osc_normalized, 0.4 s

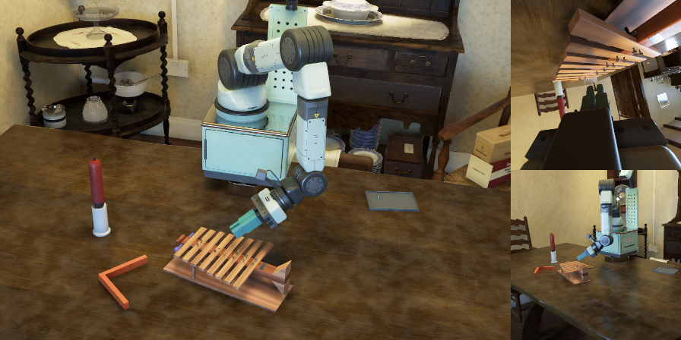R 410 57 112, 44 -72 -54, 87 50 4, 6. Camera 1684 339 1072, -84 -16 -51, -21 98 4

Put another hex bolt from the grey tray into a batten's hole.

[0.112, -0.090, -0.100, -0.031, -0.016, 0.057, 1.00]
